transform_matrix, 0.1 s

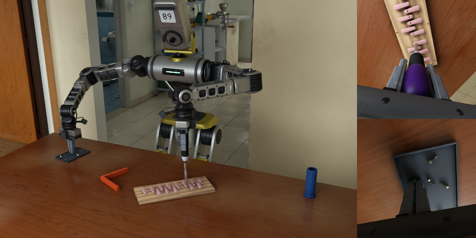R 371 -445 15, 0 0 -100, 12 99 0, 2. L 471 232 196, 0 1 -100, -97 -26 0, 34. Base. Camera 1817 891 829, -84 -43 -33, -45 89 -2
right matrix: -0.992 0.123 -0.004 0.371 0.123 0.992 0.000 -0.445 0.004 0.000 -1.000 0.015; gripper: 0.002
left matrix: 0.258 -0.966 -0.005 0.471 -0.966 -0.258 0.005 0.232 -0.006 0.003 -1.000 0.196; gripper: 0.034
base: 0.000 0.000 0.000

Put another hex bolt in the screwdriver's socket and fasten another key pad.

right matrix: -0.992 0.123 -0.003 0.370 0.123 0.992 0.001 -0.445 0.003 0.000 -1.000 0.014; gripper: 0.004
left matrix: 0.258 -0.966 -0.004 0.474 -0.966 -0.258 0.004 0.231 -0.005 0.003 -1.000 0.197; gripper: 0.024
